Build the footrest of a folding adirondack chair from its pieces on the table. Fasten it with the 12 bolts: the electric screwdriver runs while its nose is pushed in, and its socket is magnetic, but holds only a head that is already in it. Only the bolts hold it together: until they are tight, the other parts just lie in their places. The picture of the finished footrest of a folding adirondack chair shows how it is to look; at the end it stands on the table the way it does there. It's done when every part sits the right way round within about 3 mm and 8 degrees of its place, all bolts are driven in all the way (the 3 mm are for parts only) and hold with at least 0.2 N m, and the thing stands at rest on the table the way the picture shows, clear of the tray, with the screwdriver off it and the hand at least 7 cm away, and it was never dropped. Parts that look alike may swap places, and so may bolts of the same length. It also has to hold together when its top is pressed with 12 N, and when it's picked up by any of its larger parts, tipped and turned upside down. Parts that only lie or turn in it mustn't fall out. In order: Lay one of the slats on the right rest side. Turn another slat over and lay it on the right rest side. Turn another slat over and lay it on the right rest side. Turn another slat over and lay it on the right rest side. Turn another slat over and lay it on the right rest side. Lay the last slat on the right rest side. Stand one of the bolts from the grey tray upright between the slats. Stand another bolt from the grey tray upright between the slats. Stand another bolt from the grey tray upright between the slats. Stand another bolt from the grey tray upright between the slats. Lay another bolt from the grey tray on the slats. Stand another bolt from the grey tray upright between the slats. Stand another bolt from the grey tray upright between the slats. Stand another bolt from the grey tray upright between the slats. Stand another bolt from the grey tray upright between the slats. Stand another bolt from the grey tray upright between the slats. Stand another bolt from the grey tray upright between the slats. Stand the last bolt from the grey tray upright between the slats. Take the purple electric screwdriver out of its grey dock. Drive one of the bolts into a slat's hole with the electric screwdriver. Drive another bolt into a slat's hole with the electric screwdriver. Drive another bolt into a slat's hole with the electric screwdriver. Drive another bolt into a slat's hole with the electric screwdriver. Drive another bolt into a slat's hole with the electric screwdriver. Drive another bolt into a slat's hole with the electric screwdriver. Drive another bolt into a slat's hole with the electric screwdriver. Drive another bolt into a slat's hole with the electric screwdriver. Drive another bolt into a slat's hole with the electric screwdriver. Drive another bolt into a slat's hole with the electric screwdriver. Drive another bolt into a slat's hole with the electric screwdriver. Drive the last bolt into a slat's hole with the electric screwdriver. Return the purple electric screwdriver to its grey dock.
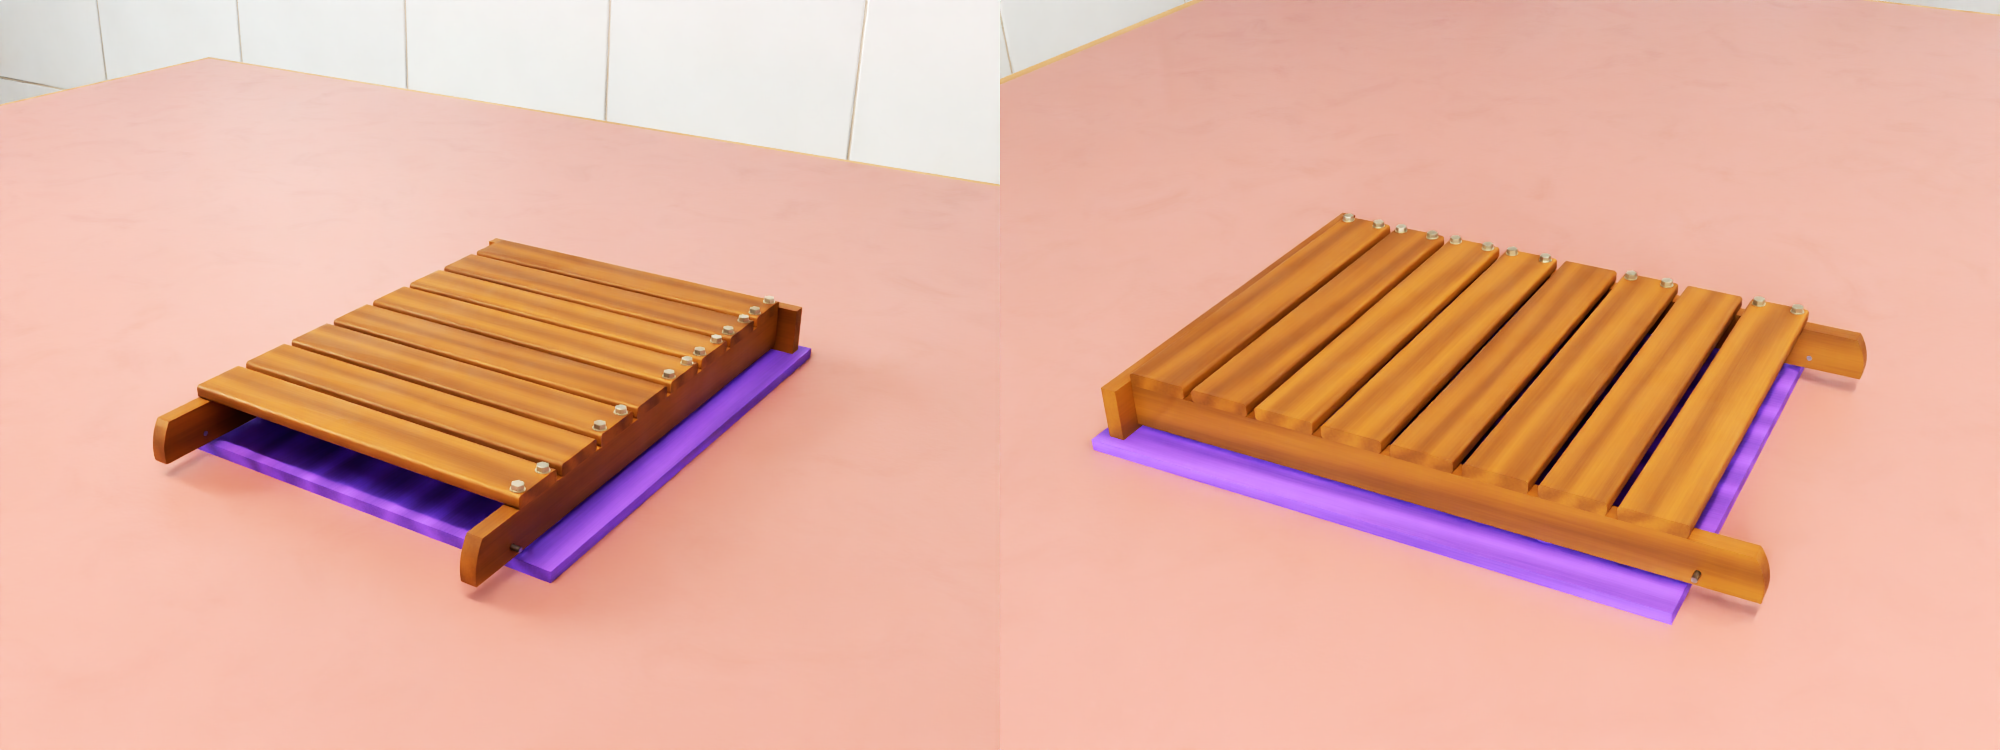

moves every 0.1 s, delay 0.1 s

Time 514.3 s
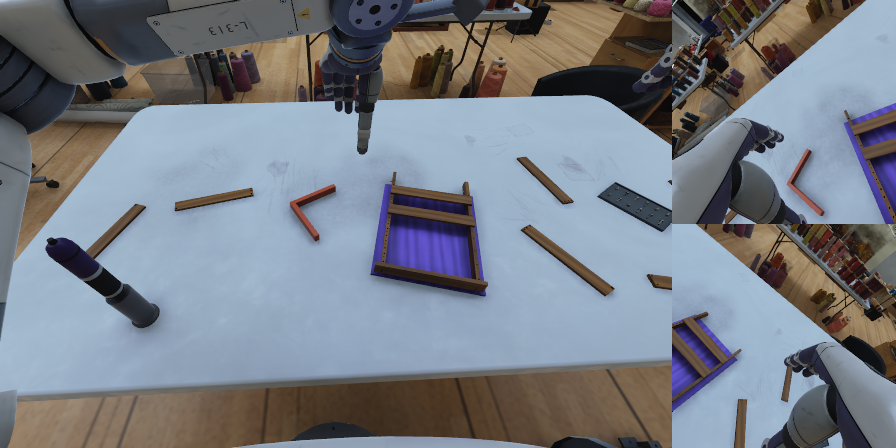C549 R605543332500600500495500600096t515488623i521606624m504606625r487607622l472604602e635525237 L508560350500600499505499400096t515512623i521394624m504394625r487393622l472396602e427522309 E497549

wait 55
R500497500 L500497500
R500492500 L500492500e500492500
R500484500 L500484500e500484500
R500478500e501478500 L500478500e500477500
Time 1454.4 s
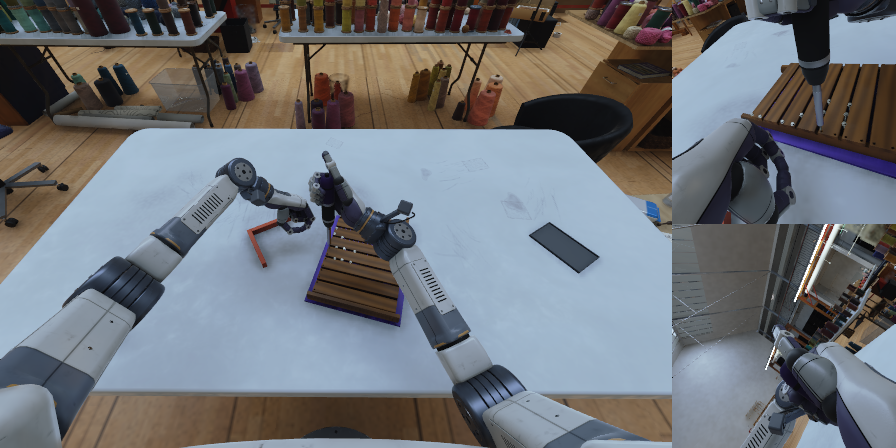C549 R482598354406473481487477596000t566596578i521538579m505537576r489535572l471545571e561633266 L475650368517594469413500451000t518459606i520448607m507455562r490457556l478458551e415603298 E500549

R500503499
R500503499
R500502500
R500503500
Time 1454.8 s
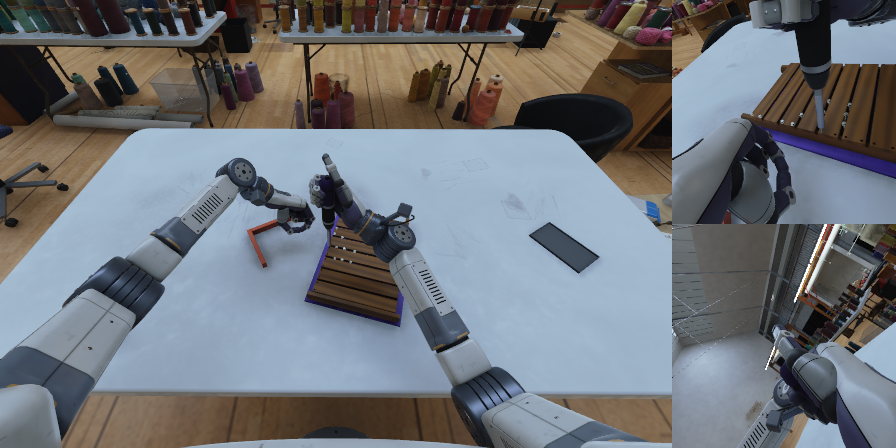C549 R482600354406473481487477596000t566596578i521538579m505537576r489535572l471545571e560633265 L475650368517594469413500451000t518459606i520448607m507455562r490457556l478458551e415603298 E500549

R500502500
R500502499
R500502499
R500503500
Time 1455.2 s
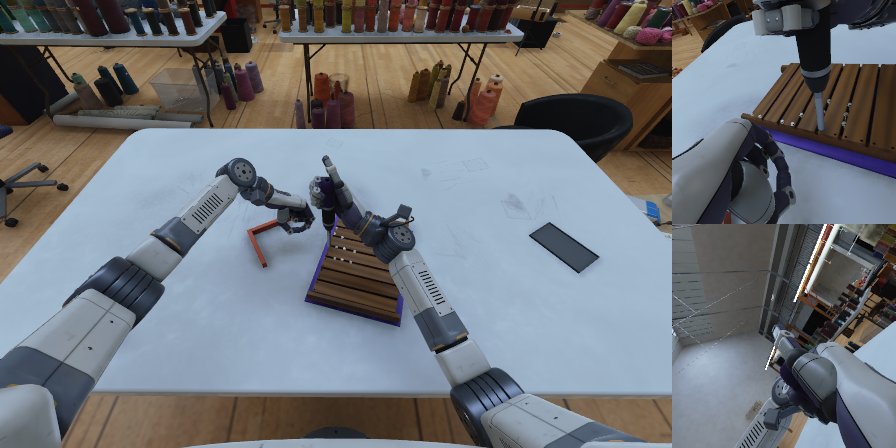C549 R482601354406473481487477596000t566596578i521538579m505537576r489535572l471545571e560633265 L475650368517594469413500451000t518459606i520448607m507455562r490457556l478458551e415603298 E500549

R500503500
R500499500
hold
hold
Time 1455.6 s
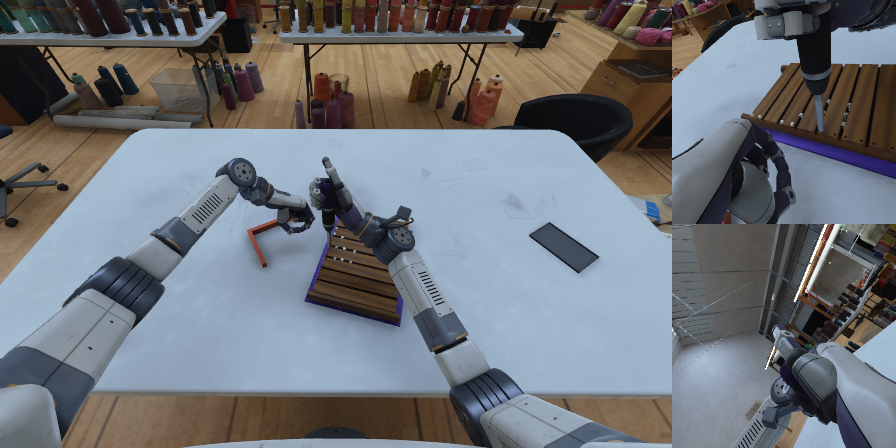C549 R482601354406473481487476596000t566596578i521538579m505537576r489535572l471545571e560633265 L475650368517594469413500451000t518459606i520448607m507455562r490457556l478458551e415603298 E500549

hold
hold
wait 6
R499501499
R499502499
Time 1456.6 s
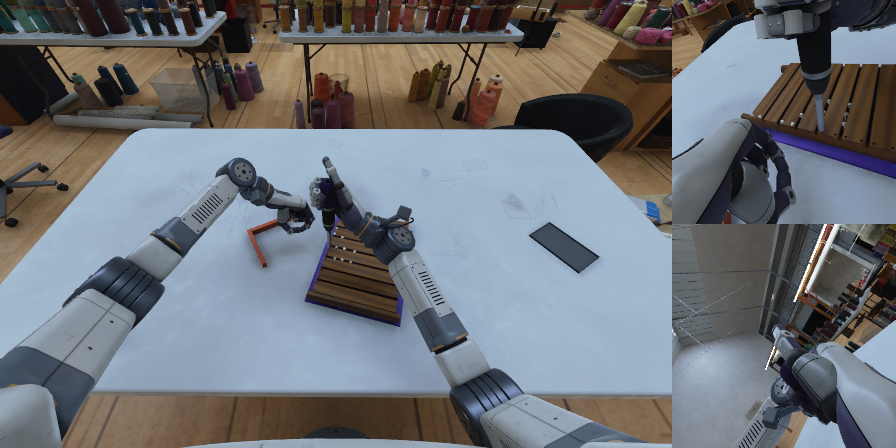C549 R482601354406473481487477596000t566596578i521538579m505537576r489535572l471545571e560633265 L475650368517594469413500451000t518459606i520448607m507455562r490457556l478458551e415603298 E500549

R499503499
R499504499
hold
R499505500
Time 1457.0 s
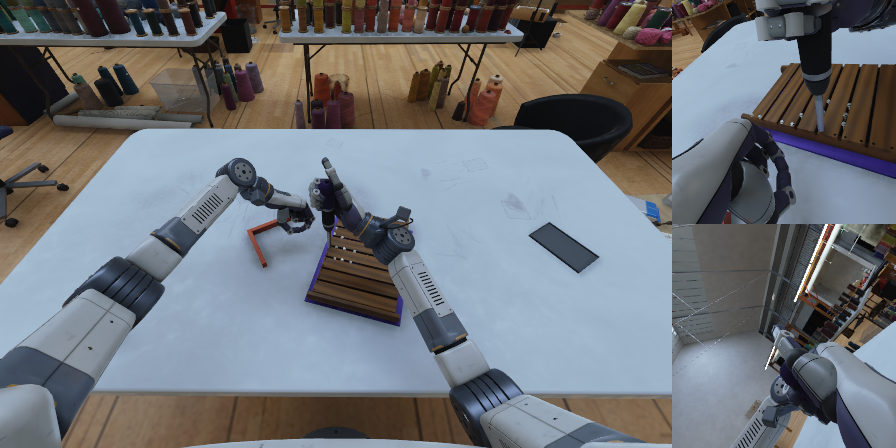C549 R481602354405474481487476596000t567596578i521538579m505537576r489535572l471545571e560633265 L475650368517594469413500451000t518459606i520448607m507455562r490457556l478458551e415603298 E500549

hold
hold
hold
R500504500
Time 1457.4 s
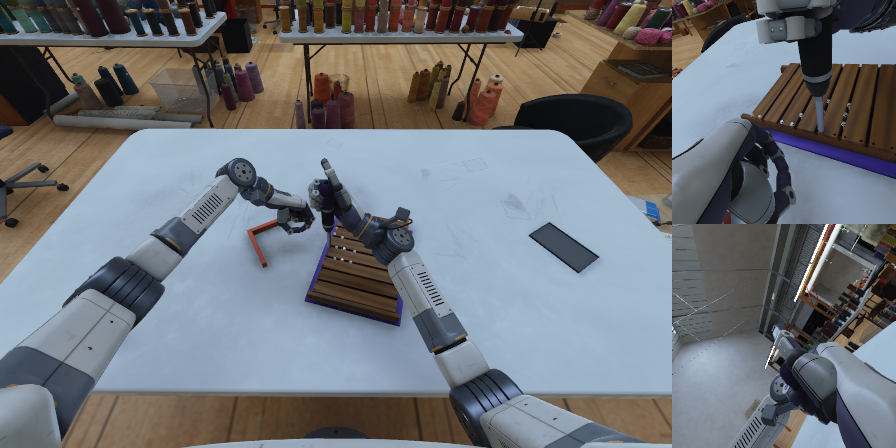C549 R481602354405474481487476596000t567596578i521538579m505537576r489535572l471545571e560633265 L475650368517594469413500451000t518459606i520448607m507455562r490457556l478458551e415603298 E500549

hold
hold
R500504500
hold
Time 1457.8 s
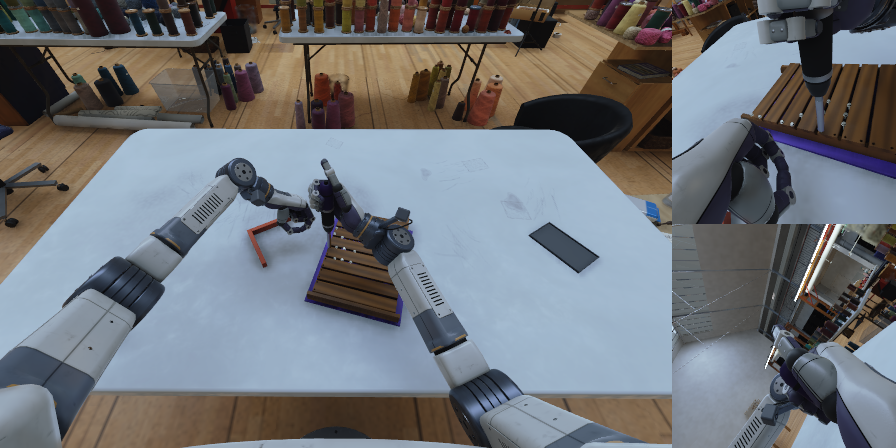C549 R481602354405474481487476596000t567596578i521538579m505537576r489535572l471545571e560633265 L475650368517594469413500451000t518459606i520448607m507455562r490457556l478458551e415603298 E500549

hold
R500504500
hold
hold
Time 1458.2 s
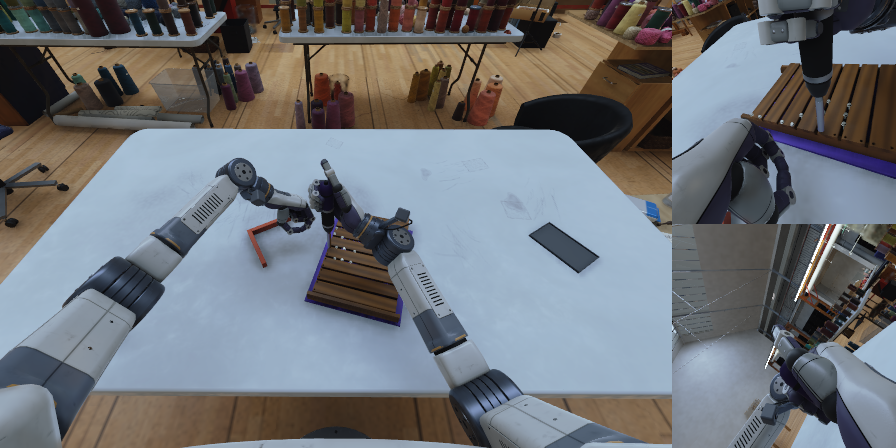C549 R481602354405474481487475596000t567596578i521538579m505537576r489535572l471545571e559633265 L475650368517594469413500451000t518459606i520448607m507455562r490457556l478458551e415603298 E500549

hold
R500504500
hold
R500505501
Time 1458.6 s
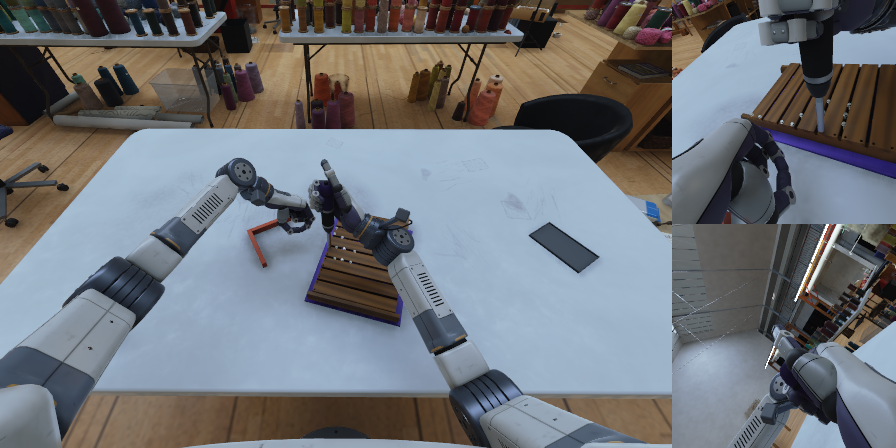C549 R481603353405474481487475596000t567596578i521538579m505537576r489535572l471545571e559633265 L475650368517594469413500451000t518459606i520448607m507455562r490457556l478458551e415603298 E500549

hold
hold
hold
hold
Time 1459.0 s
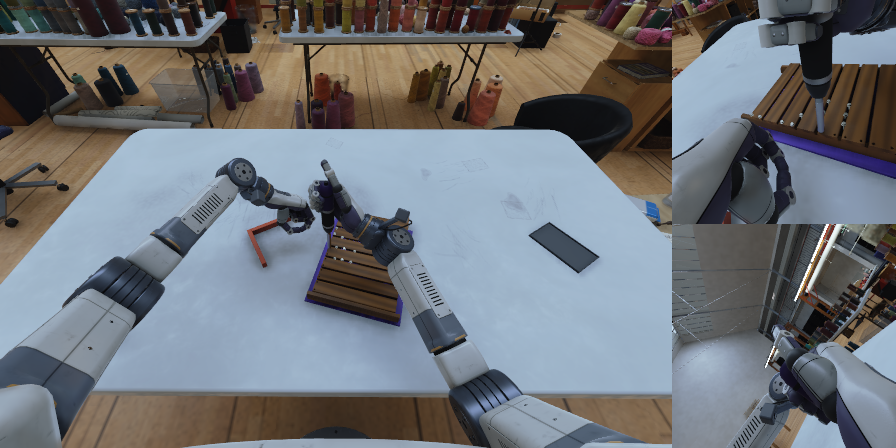C549 R481603354405474481487476596000t567596578i521538579m505537576r489535572l471545571e559633265 L475650368517594469413500451000t518459606i520448607m507455562r490457556l478458551e415603298 E500549

hold
hold
R500504500
hold
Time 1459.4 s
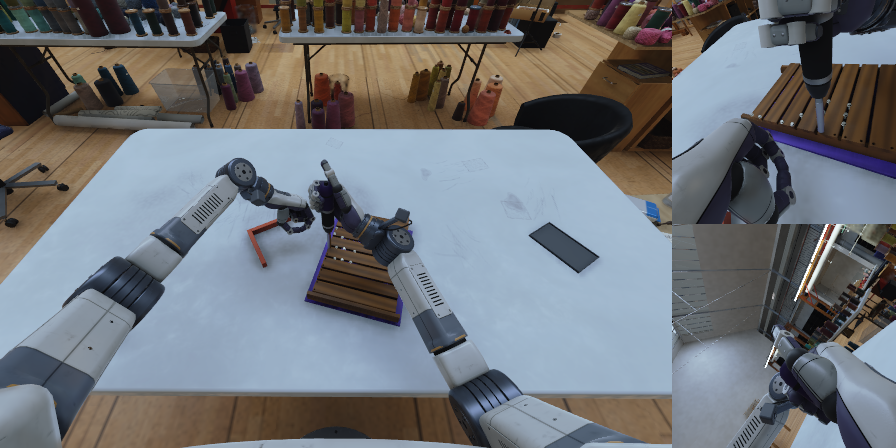C549 R481603354405474481487476596000t567596578i521538578m505537576r489535572l471545571e559633265 L475650368517594469413500451000t518459606i520448607m507455562r490457556l478458551e415603298 E500549

hold
R501504500
hold
R500505501
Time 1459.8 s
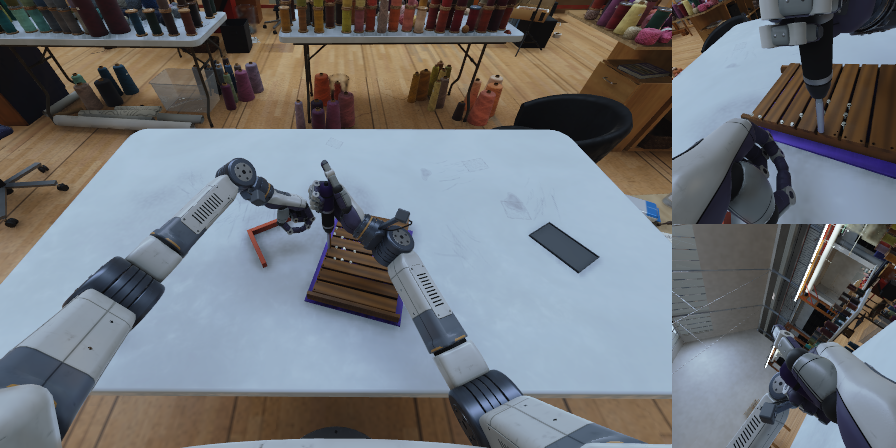C549 R481603354405474481487475596000t567596578i521538578m505537576r489535572l471545571e559633265 L475650368517594469413500451000t518459606i520448607m507455562r490457556l478458551e415603298 E500549

hold
hold
R500504500
hold
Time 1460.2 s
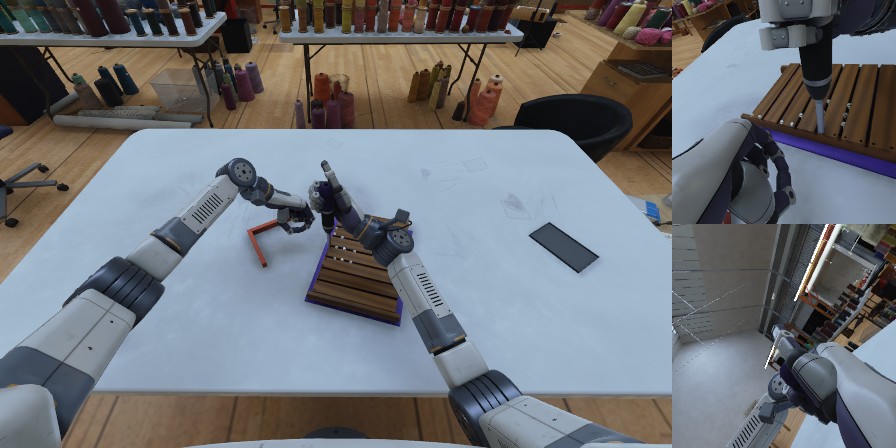C549 R481603354405474481487476596000t567596578i521538578m505537576r489535572l471545571e559633265 L475650368517594469413500451000t518459606i520448607m507455562r490457556l478458551e415603298 E500549

hold
hold
hold
hold
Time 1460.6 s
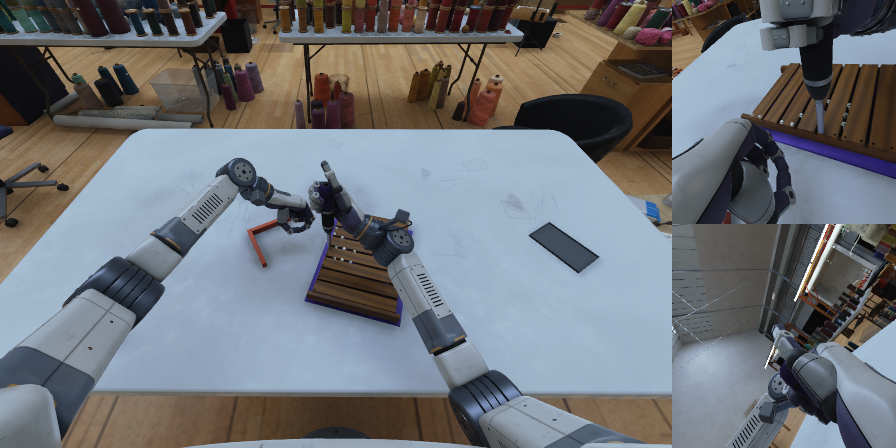C549 R481603354405474481487476596000t567596578i521538578m505537576r489535572l471545571e559633265 L475650368517594469413500451000t518459606i520448607m507455562r490457556l478458551e415603298 E500549

hold
hold
hold
R500504501499500501500i500499495m500502493r499502493
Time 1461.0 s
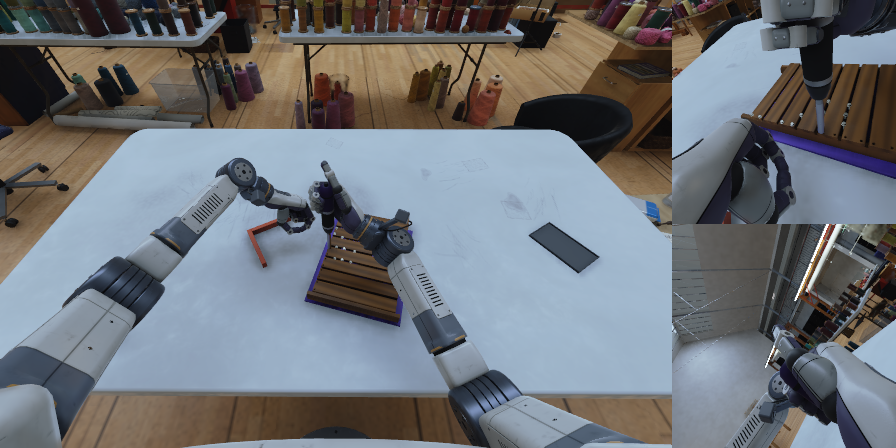C549 R481603354405474480487475596000t566596578i521537578m505536576r489535572l471544571e559633265 L475650368517594469413500451000t518459606i520448607m507455562r490457556l478458551e415603298 E500549

hold
hold
hold
hold
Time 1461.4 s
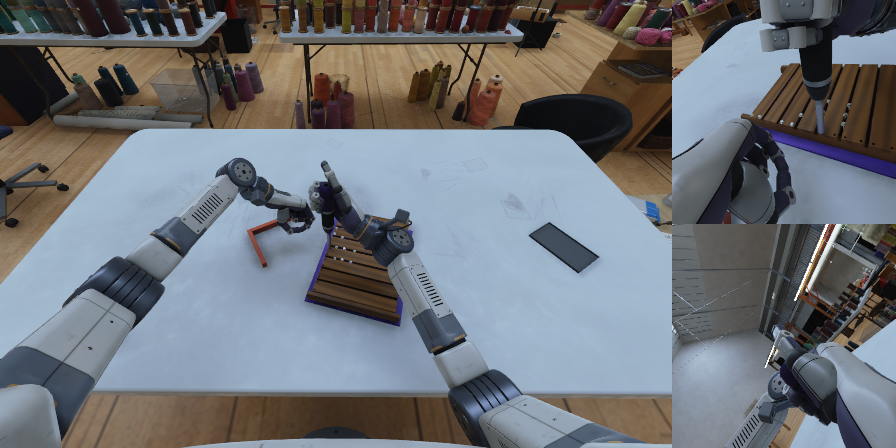C549 R481604354405474480487476596000t567596578i521537578m505537576r489535572l471545571e559633265 L475650368517594469413500451000t518459606i520448607m507455562r490457556l478458551e415603298 E500549

hold
hold
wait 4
R504501506496500503500
R508498514493500505500
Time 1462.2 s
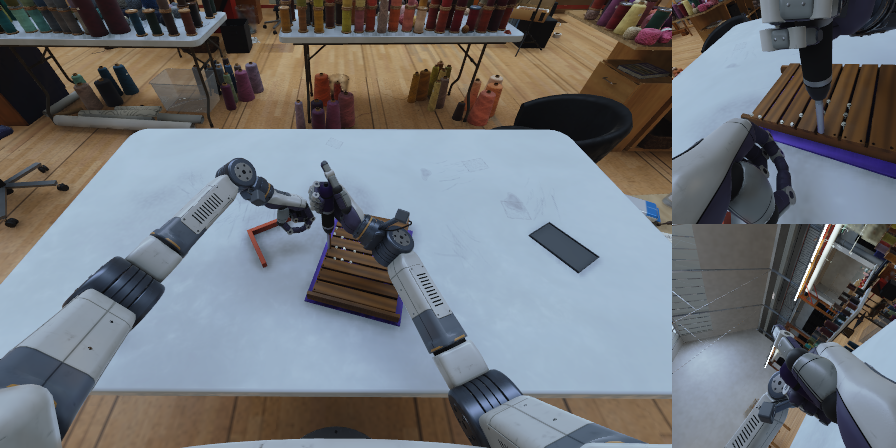C549 R481604354405474480487476596000t567596578i521537578m505537576r489535572l471545571e559633265 L475650368517594469413500451000t518459606i520448607m507455562r490457556l478458551e415603298 E500549

R513497523488500507500
R517497529485500509500
R519500531483500511500
R519502531483501511500
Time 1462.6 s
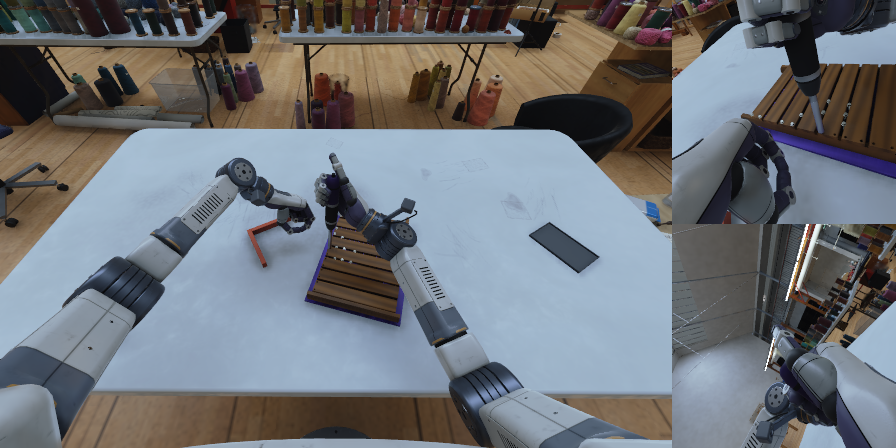C549 R486602363409462486488491599000t567596578i521537578m505537576r488535572l471545571e560631269 L475650368517594469413500451000t518459606i520448607m507455562r490457556l478458551e415603298 E500549

R516503526486500509500
R512504520489500507500
R507501512494500504500
R503497504
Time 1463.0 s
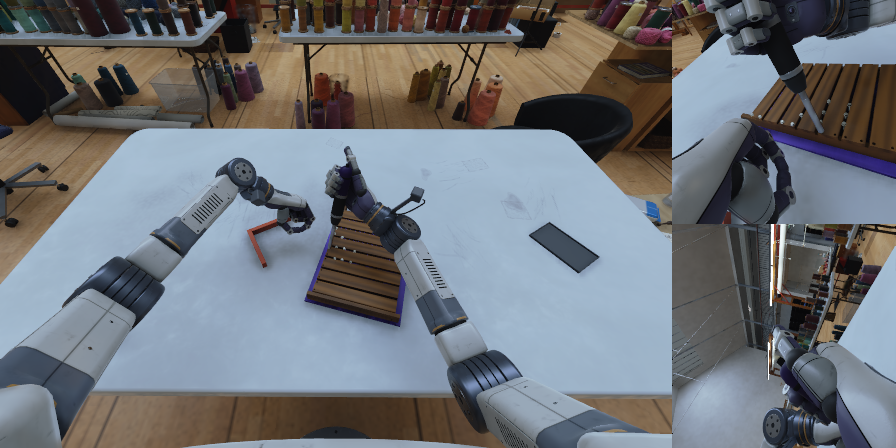C549 R492602372414450494488509599000t567596578i521537578m505537576r488535572l471545571e559630272 L475650368517594469413500451000t518459606i520448607m507455562r490457556l478458551e415603298 E500549

R497491495503500498500
R492486487508500496500
R492487486510500494500e506500498
R496492489510500494500
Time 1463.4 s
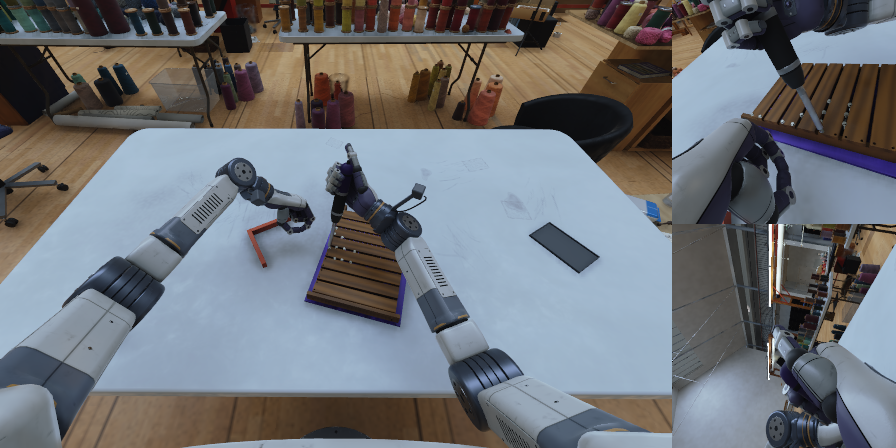C549 R491599370412452492489504599000t567596578i521537578m505537576r488535572l471545571e560630272 L475650368517594469413500451000t518459606i520448607m507455562r490457556l478458551e415603298 E500549

R500496493511500492500
R500497493513499491500
R500496493513499491500
R499497492511500493500
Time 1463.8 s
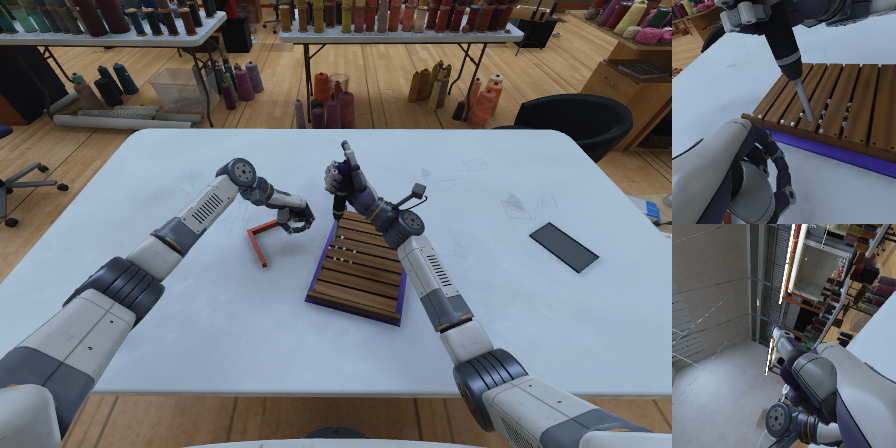C549 R490598367409462486488492599000t567596578i521537578m505537576r488535572l471545571e562630272 L475650368517594469413500451000t518459606i520448607m507455562r490457556l478458551e415603298 E500549

R500498494508500495500
R500499496506500496500
R500499498504500497500
R499499498502500498500
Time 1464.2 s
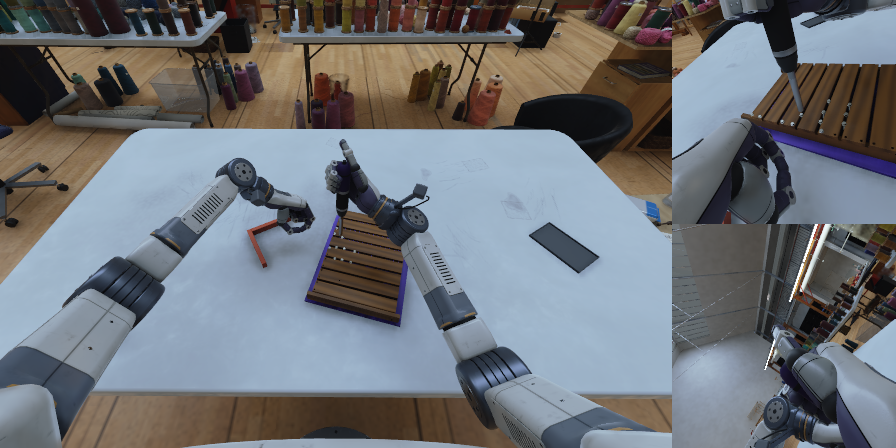C549 R490598365406471482487481597000t567596578i521537578m505537576r488535572l471545571e563629273 L475650368517594469413500451000t518459606i520448607m507455562r490457556l478458551e415603298 E500549

hold
hold
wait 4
R500499500501500499500
hold
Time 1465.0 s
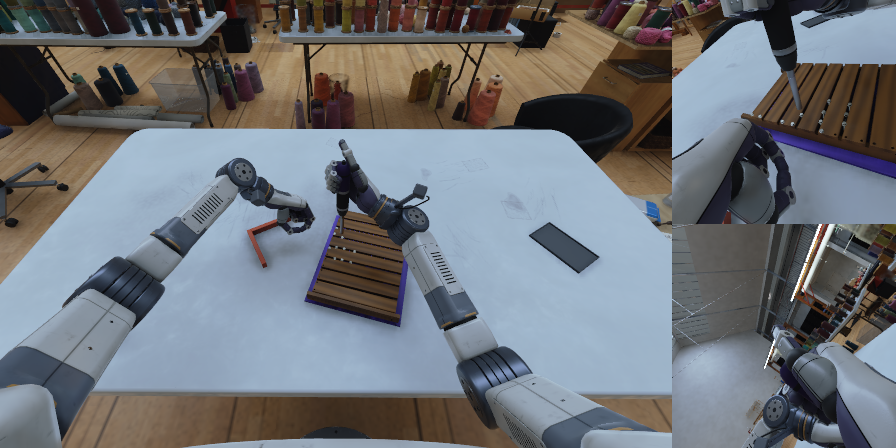C549 R490598364406472481487479597000t567596578i521537578m505537576r488535572l471545571e563629273 L475650368517594469413500451000t518459606i520448607m507455562r490457556l478458551e415603298 E500549

hold
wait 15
R500501500
R501505500
R501509499
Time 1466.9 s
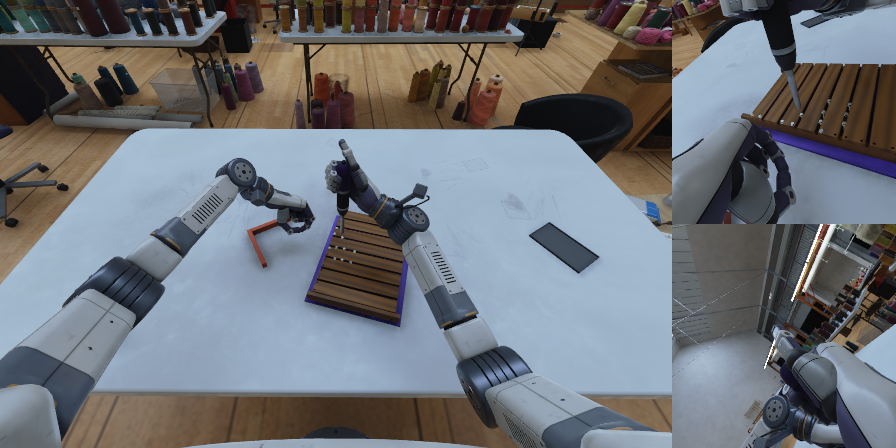C549 R490598364406473481487478597000t567596578i521537578m505537576r488535572l471545571e563629273 L475650368517594469413500451000t518459606i520448607m507455562r490457556l478458551e415603298 E500549

R501510499
R500509500
R500506500
R500505500
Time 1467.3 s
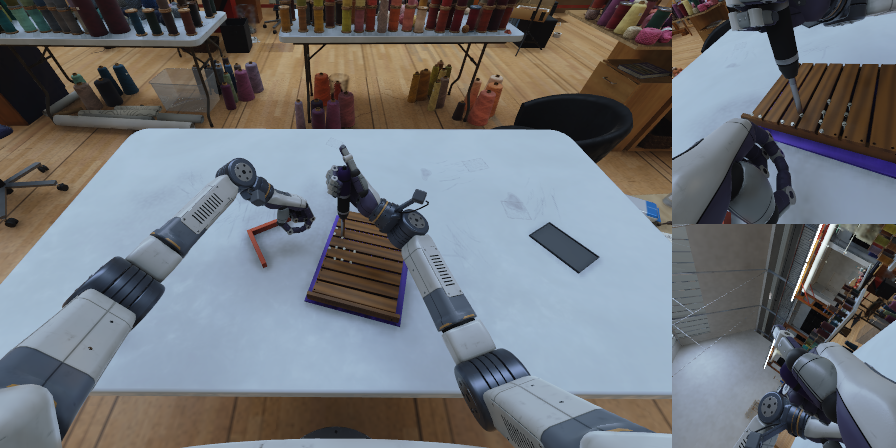C549 R490602364406473481487479597000t567596578i521537578m505537576r488535572l471545571e562630272 L475650368517594469413500451000t518459606i520448607m507455562r490457556l478458551e415603298 E500549

R500504500
R500506500
R500506500
R500506500
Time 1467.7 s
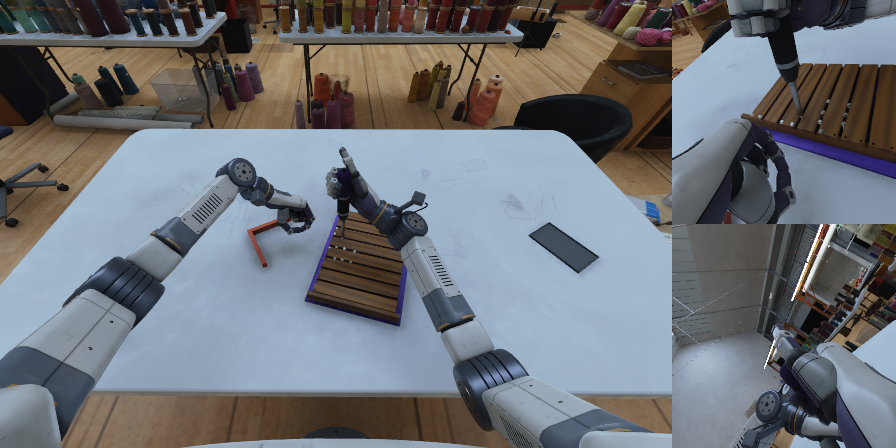C549 R490603364406473481487478597000t567596578i521537578m505537576r488535572l471545571e562630273 L475650368517594469413500451000t518459606i520448607m507455562r490457556l478458551e415603298 E500549

hold
R500504501
R501501501
R501498501
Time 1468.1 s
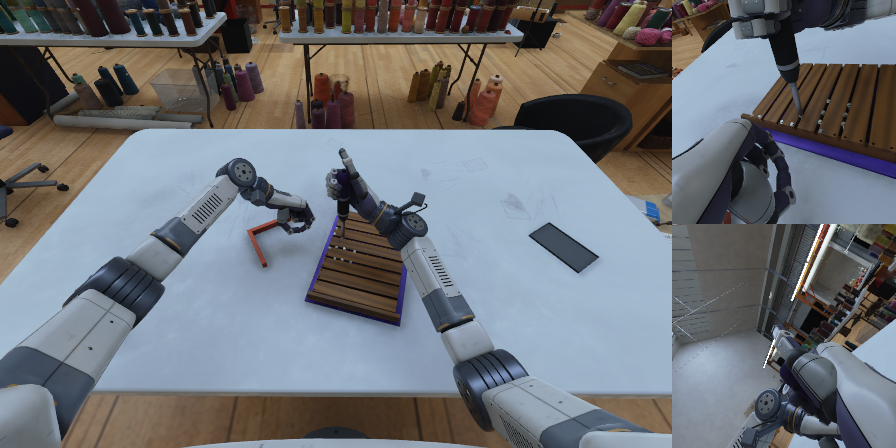C549 R490603364405474481487478597000t567596578i521537578m505537576r488535572l471545571e562630273 L475650368517594469413500451000t518459606i520448607m507455562r490457556l478458551e415603298 E500549

R501496501
R500493501
R499486499
R497483495e507499501
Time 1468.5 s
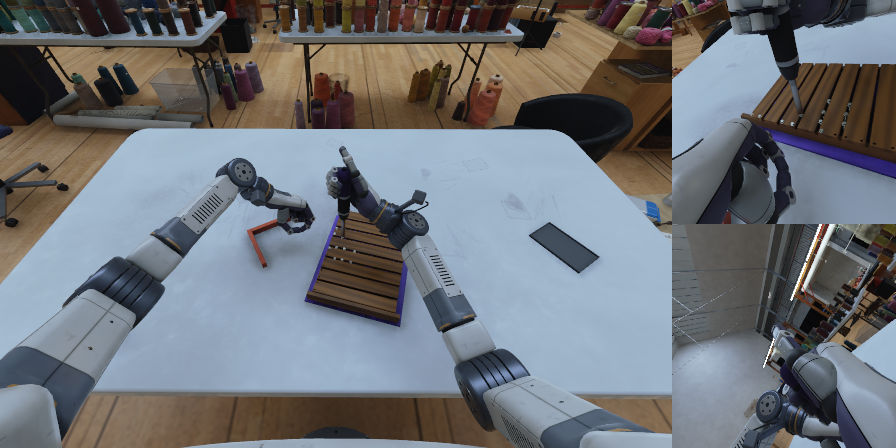C550 R490601364406473481487479597000t567596578i521537578m505537576r488535572l471545571e563630272 L475650368517594469413500451000t518459606i520448607m507455562r490457556l478458551e415603298 E500549

R492488488
R488495483
R485499480
R484499479
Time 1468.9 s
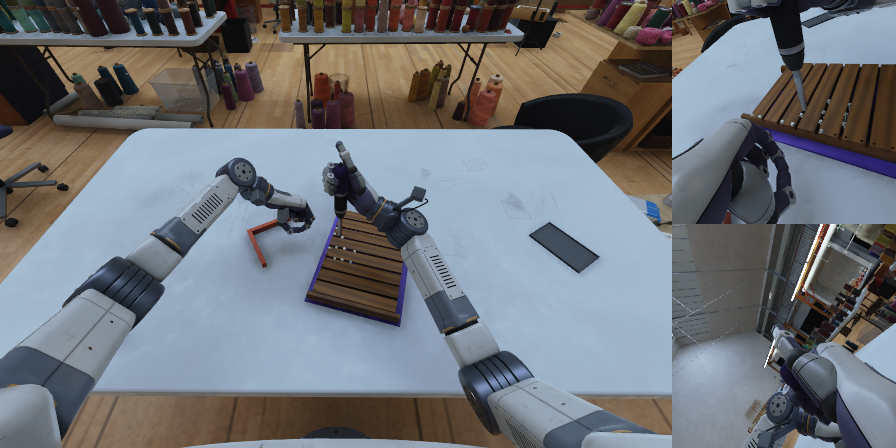C549 R487597360406473481487479597000t567596578i521537578m505537576r488535572l471545571e563631269 L475650368517594469413500451000t518459606i520448607m507455562r490457556l478458551e415603298 E500549

R485500480
R488500482
R492500487
R495500491
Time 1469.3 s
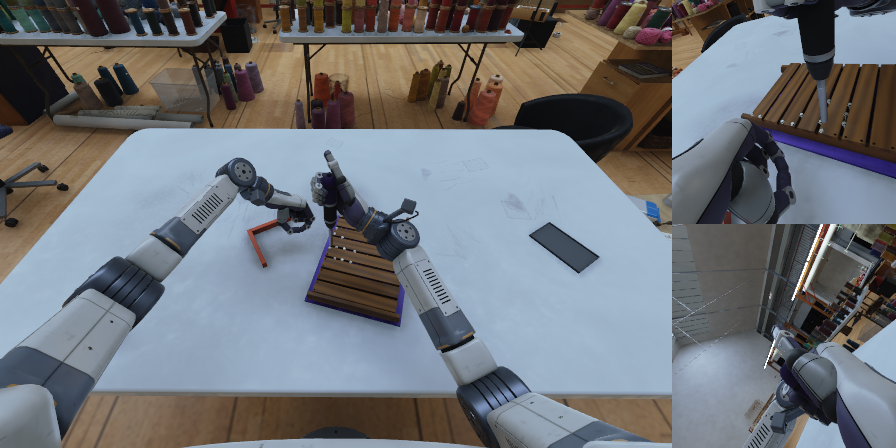C549 R482597353406473481487479597000t567596578i521537578m505537576r488535572l471545571e563633265 L475650368517594469413500451000t518459606i520448607m507455562r490457556l478458551e415603298 E500549

R496500495
R497500496
hold
hold
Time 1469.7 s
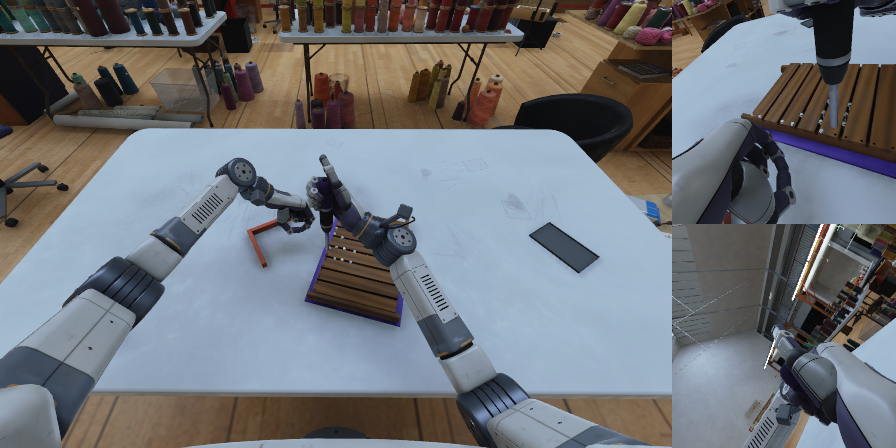C549 R480597350406473481487479597000t567596578i521537578m505537576r488535572l471545571e562634263 L475650368517594469413500451000t518459606i520448607m507455562r490457556l478458551e415603298 E500549

hold
hold
hold
hold
R500499500
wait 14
R502499503
R506499509
R511499516
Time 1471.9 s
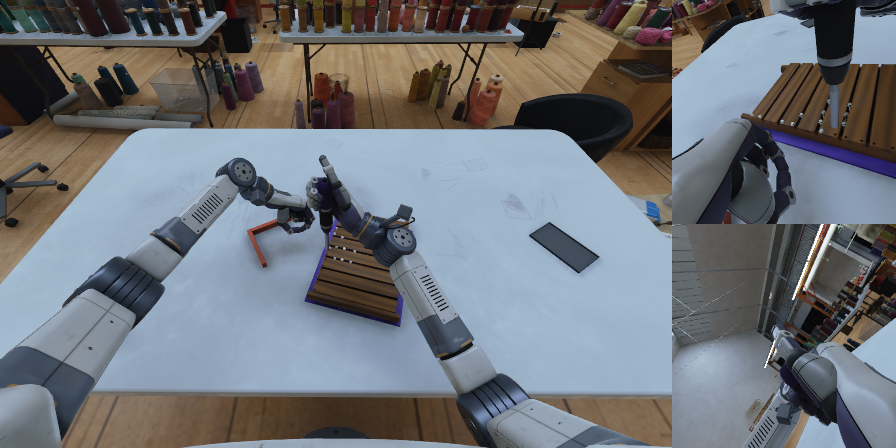C549 R481597350406473481487479597000t567596578i521537578m505537576r488535572l471545571e562634263 L475650368517594469413500451000t518459606i520448607m507455562r490457556l478458551e415603298 E500549

R516500522e505493516
R517500523
R516500522
R512499517
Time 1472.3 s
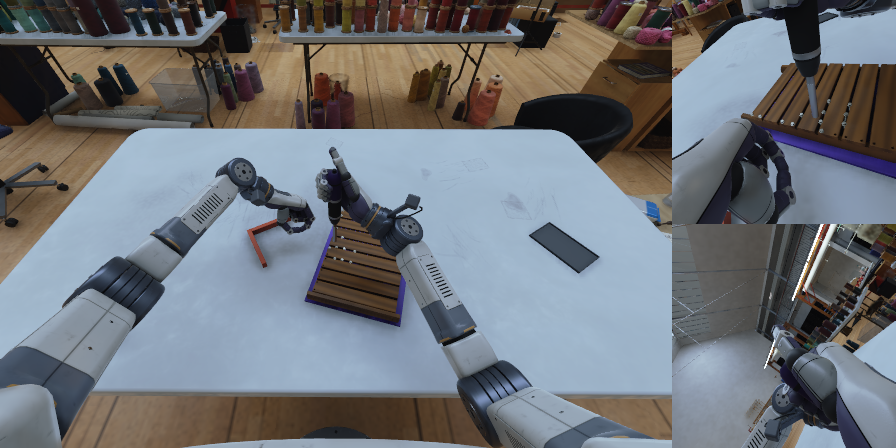C549 R487598359406473481487479597000t567596578i521537578m505537576r488535572l471545571e563631270 L475650368517594469413500451000t518459606i520448607m507455562r490457556l478458551e415603298 E500549

R509499512
R506499507
hold
R501500501
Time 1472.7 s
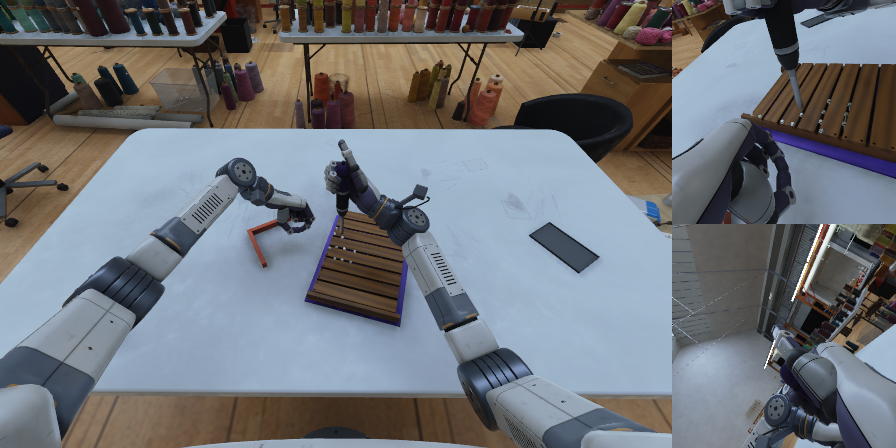C549 R490597364406473481487478597000t567596578i521537578m505537576r488535572l471545571e564629273 L475650368517594469413500451000t518459606i520448607m507455562r490457556l478458551e415603298 E500549

hold
hold
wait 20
R500501500
R500505500
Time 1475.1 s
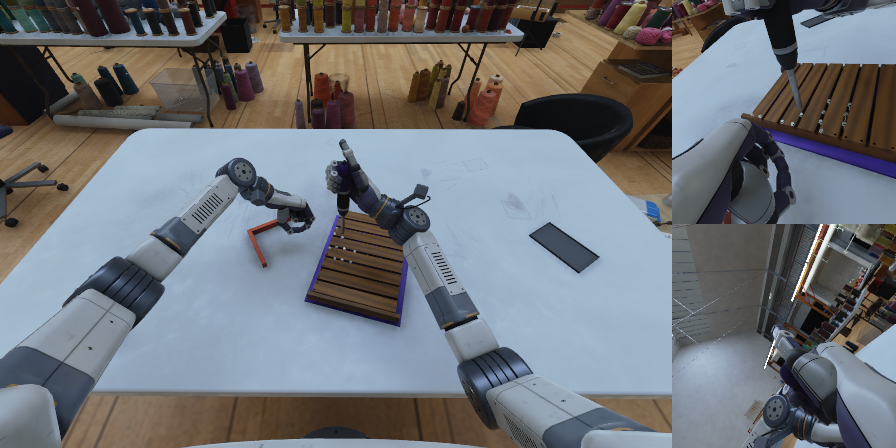C549 R490598364406473481487479597000t567596578i521537578m505537576r488535572l471545571e564629273 L475650368517594469413500451000t518459606i520448607m507455562r490457556l478458551e415603298 E500549

R500509500
R500510500
R500508500
R500506499
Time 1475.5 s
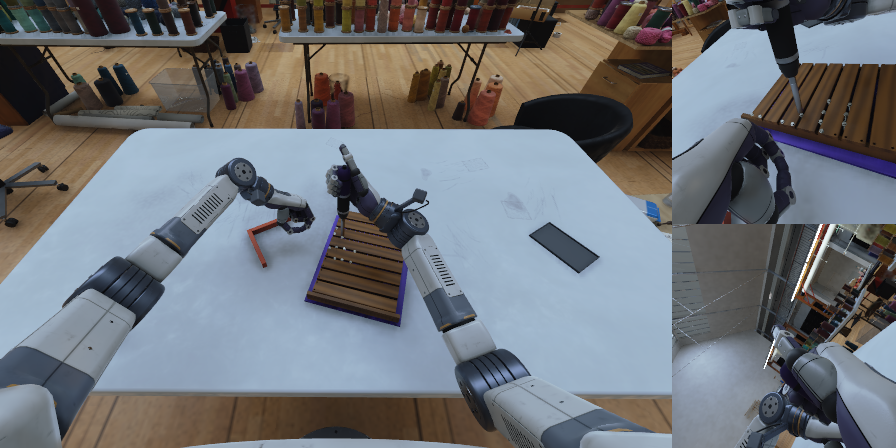C549 R490601364406473481487479597000t567596578i521537578m505537576r488535572l471545571e562630272 L475650368517594469413500451000t518459606i520448607m507455562r490457556l478458551e415603298 E500549

R500505499
R500504500
R500504500
R500505500
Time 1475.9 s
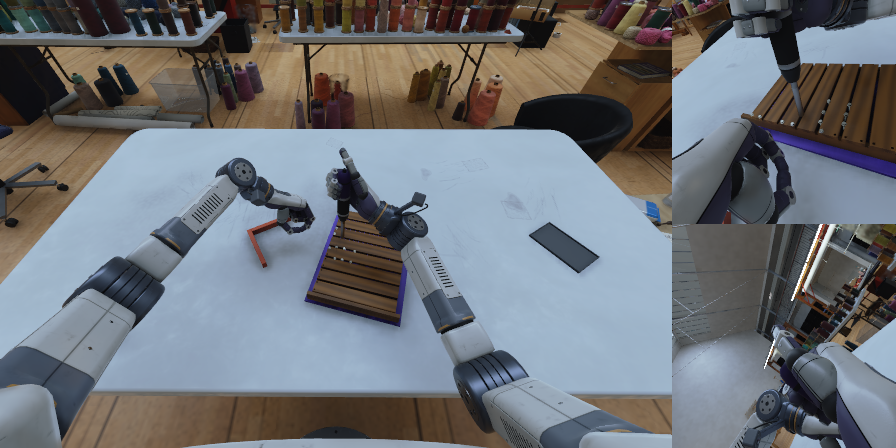C549 R490603364406473481487478597000t567596578i521537578m505537576r488535572l471545571e562630272 L475650368517594469413500451000t518459606i520448607m507455562r490457556l478458551e415603298 E500549

R500505501
hold
hold
R501501500
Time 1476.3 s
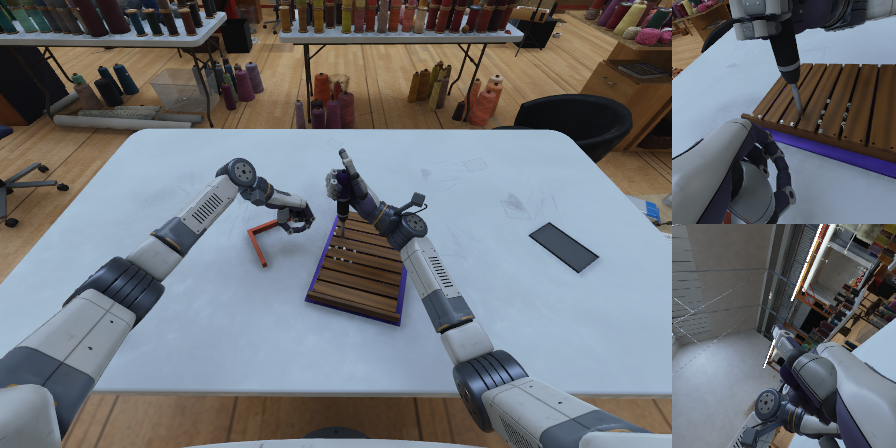C549 R490603364406473481487478597000t567596578i521537578m505537576r488535572l471545571e562630272 L475650368517594469413500451000t518459606i520448607m507455562r490457556l478458551e415603298 E500549

R501498500
R501496501
R500492501
R500485500
